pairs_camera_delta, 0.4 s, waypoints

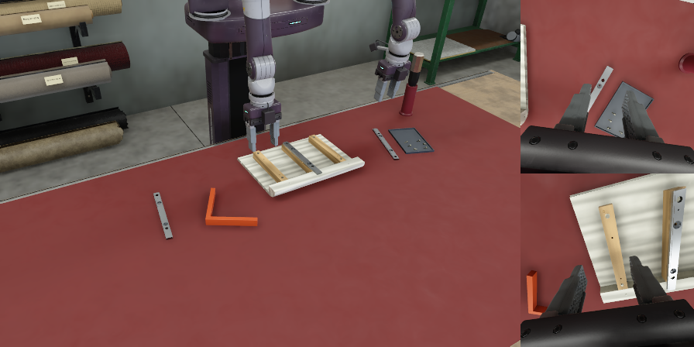R 9 -87 1299, 3 86 52, 89 -26 37, 60. L 402 -253 1467, -8 73 68, 88 -27 39, 44. Base. Camera 1543, 1 -81 -58

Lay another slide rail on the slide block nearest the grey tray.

R: position x=-142 y=+51 z=-63 rotation rx=-3.2 ry=+3.6 rz=+0.8 | L: position x=+0 y=+0 z=+0
